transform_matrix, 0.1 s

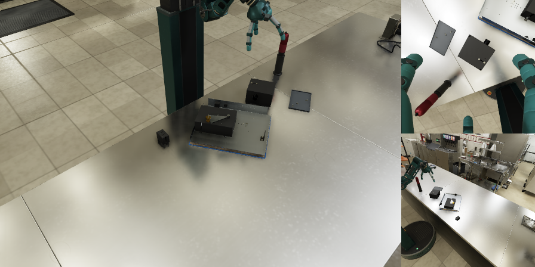R 410 12 301, 21 12 -97, -85 -48 -24, 148, tips 0 -84 152, 72 42 153, -72 42 153. Base. Camera 1154 -1002 932, -54 48 -69, 67 74 0
matrix: 0.491 -0.846 0.208 0.410 -0.871 -0.476 0.122 0.012 -0.004 -0.241 -0.971 0.301; gripper: 0.148; thumb: 0.000 -0.084 0.152; index: 0.072 0.042 0.153; middle: -0.072 0.042 0.153
base: 0.000 0.000 0.000

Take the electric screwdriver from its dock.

matrix: 0.495 -0.844 0.207 0.410 -0.869 -0.479 0.123 0.014 -0.004 -0.241 -0.970 0.301; thumb: 0.000 -0.081 0.153; index: 0.071 0.041 0.153; middle: -0.071 0.041 0.153
